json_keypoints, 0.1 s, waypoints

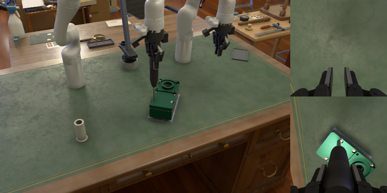R 449 -58 278, 3 0 -100, -100 1 -3, 35. L 385 318 221, 0 0 -100, -99 16 0, 17. Camera 1319 -482 829, -73 32 -60, 40 91 0
{"right": {"points": [445.8, -58.1, 397.6, 477.0, -58.2, 278.4, 421.6, -57.9, 276.8]}, "left": {"points": [384.8, 318.3, 341.0, 366.8, 321.1, 220.9, 403.8, 315.2, 221.1]}}

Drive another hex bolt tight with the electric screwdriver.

{"right": {"points": [444.9, -56.0, 389.6, 467.9, -57.2, 269.6, 422.4, -57.1, 269.5]}, "left": {"points": [385.8, 319.8, 341.1, 366.8, 321.2, 221.1, 403.8, 315.3, 221.0]}}
